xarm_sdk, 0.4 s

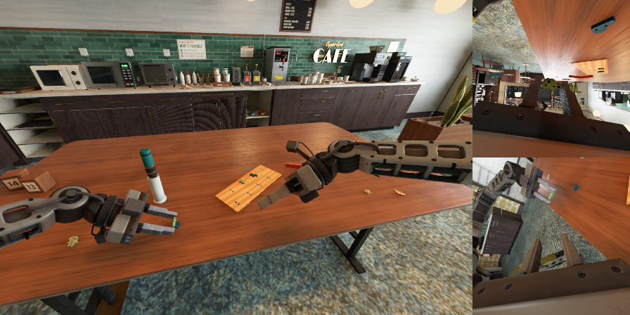R 388 -139 188, -1 87 -49, 68 -35 -64, 35. L 444 92 106, 0 -85 -52, 98 -9 15, 34. Base. Head -12 30. Camera 128 -19 474, 84 -18 -51, -21 -98 0
right.set_servo_cartesian([387.8, -139.5, 188.0, -127.3, -36.0, 24.8])
right.set_gripper_position(271)
left.set_servo_cartesian([444.3, 91.8, 105.8, 163.7, 57.2, 71.0])
left.set_gripper_position(263)
base.move(0.0, 0.0, 0.0)
head.move(-12.0, 30.5)

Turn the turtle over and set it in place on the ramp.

right.set_servo_cartesian([396.7, -63.3, 153.7, -93.3, -26.7, 1.7])
left.set_servo_cartesian([405.3, 19.8, 143.7, 100.4, 66.3, 9.8])
left.set_gripper_position(0)
head.move(-11.9, 30.5)
